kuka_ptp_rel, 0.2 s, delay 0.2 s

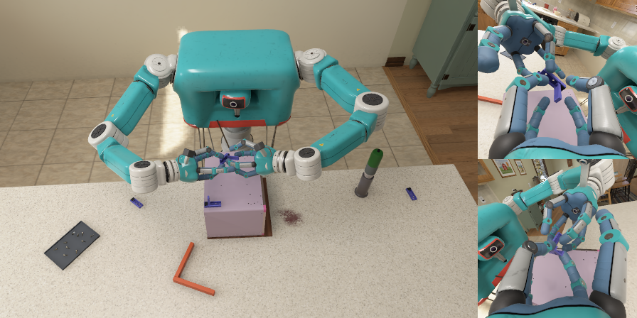R joints 71 43 -40 78 145 -76 86, 482 -57 300, -36 91 -18, 50 3 -86, 11, tips 0 -12 123, 75 0 121, 0 12 123, -75 0 122. L joints 94 46 -76 80 -11 60 -106, 466 -18 294, -36 -89 -27, -49 -6 87, 40, tips 0 26 123, 27 0 123, 0 -27 123, -26 0 123. Torso joints 333. Base. Camera 1151 -21 1088, -65 2 -76, 3 100 -1

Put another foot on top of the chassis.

R: GRIP(0.0)
L: GRIP(39.7)
